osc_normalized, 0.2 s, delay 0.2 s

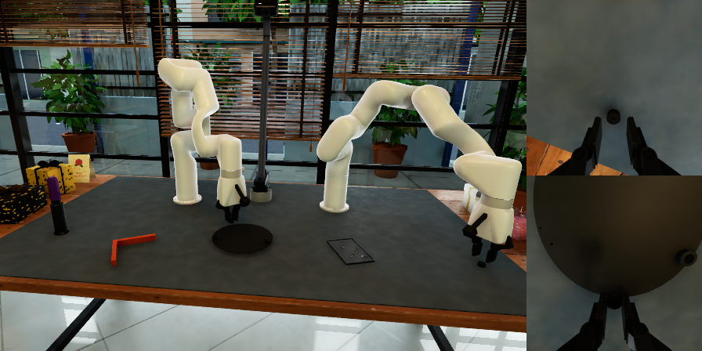R 320 -75 55, 0 0 -100, 64 -77 0, 20. L 475 722 50, 1 0 -100, -87 -50 -1, 33. Camera 1378 136 528, -95 -9 -29, -10 100 2

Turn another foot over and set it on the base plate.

[-0.001, 0.000, -0.034, 0.000, 0.000, 0.000, 1.00, 0.000, 0.000, 0.000, 0.000, 0.000, 0.000, 0.26]
